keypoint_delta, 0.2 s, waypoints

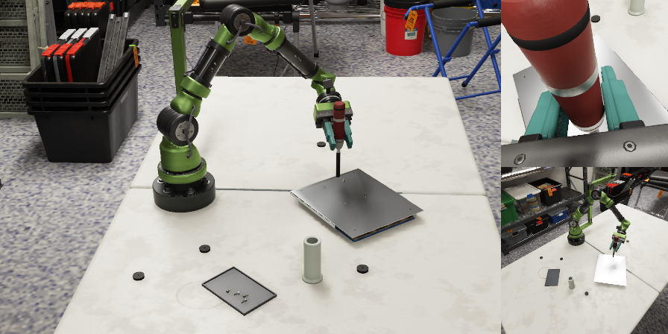R 199 856 1721, 13 44 -89, -99 0 -15, 34. Camera 1019, -2 47 88, 100 4 0

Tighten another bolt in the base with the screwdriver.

R495503512472500497540500506
